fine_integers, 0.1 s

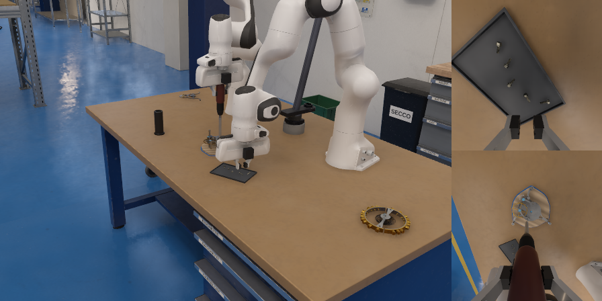R 424 15 254, 0 2 -100, -100 0 0, 35. L 476 246 46, 0 0 -100, -99 17 0, 16. Camera 1313 1358 713, -52 -76 -40, -83 56 2
42388,1478,25356,-22099,22137,191,3502,47603,24588,4559,-20278,23979,-27,1605

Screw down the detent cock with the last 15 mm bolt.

42383,1484,25445,-22111,22125,196,0,47502,24548,3515,-20329,23935,-27,1344
